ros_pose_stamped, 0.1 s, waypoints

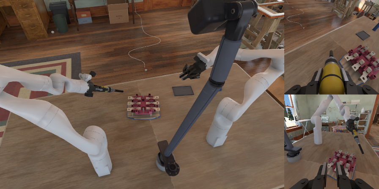R 388 -239 250, -25 94 -24, 97 26 0, 18. L 474 261 188, 39 -67 -63, -71 -65 25, 36. Camera -408 223 989, 68 -17 -71, -25 -97 -1
right_pose: {position: {x: 0.3882, y: -0.2391, z: 0.2503}, orientation: {x: -0.479, y: -0.624, z: -0.377, w: 0.489}}
right_gripper: {position: 0.0180}
left_pose: {position: {x: 0.4742, y: 0.2614, z: 0.1884}, orientation: {x: 0.846, y: -0.315, z: 0.333, w: 0.272}}
left_gripper: {position: 0.0359}

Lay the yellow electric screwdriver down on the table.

right_pose: {position: {x: 0.3882, y: -0.2391, z: 0.2504}, orientation: {x: -0.479, y: -0.625, z: -0.375, w: 0.489}}
left_pose: {position: {x: 0.4767, y: 0.2865, z: 0.1643}, orientation: {x: 0.802, y: -0.343, z: 0.395, w: 0.289}}
left_gripper: {position: 0.0000}
